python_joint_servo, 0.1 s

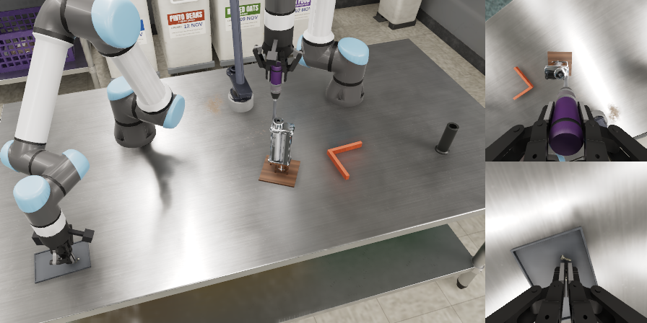R joints -39 22 115 138 90 -115, 551 -648 28, 0 0 -100, 97 -25 0, 2. L joints 39 0 86 86 90 10, 355 7 375, 0 1 -100, -50 -87 -1, 32. Camera 1279 -348 1043, -67 19 -72, 27 96 -1
right.servo_j([-0.687, 0.385, 2.015, 2.403, 1.569, -2.003])
right.gripper.move(0.002)
left.servo_j([0.686, -0.004, 1.507, 1.503, 1.576, 0.168])
left.gripper.move(0.032)

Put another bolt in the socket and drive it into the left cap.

right.gripper.move(0.000)
left.servo_j([0.686, -0.005, 1.518, 1.513, 1.575, 0.167])
left.gripper.move(0.022)
